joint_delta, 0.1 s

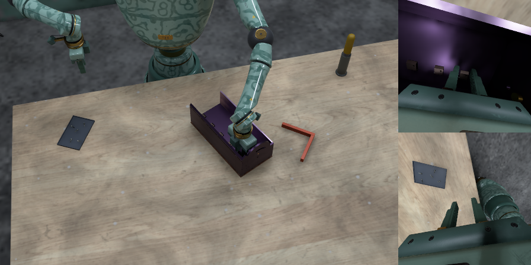R joints 57 71 -58 134 -141 116 98, 338 -297 212, 0 0 -100, -98 -21 0, 32. L joints 73 29 -93 45 107 -77 -11, 582 313 27, 1 0 -100, 77 63 1, 26. Torso joints 352. Base. Camera 1641 265 1621, -58 -6 -81, -6 100 -3

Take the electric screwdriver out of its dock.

R498500499499499498501500 L509507492513507496507507 T501 B500500500
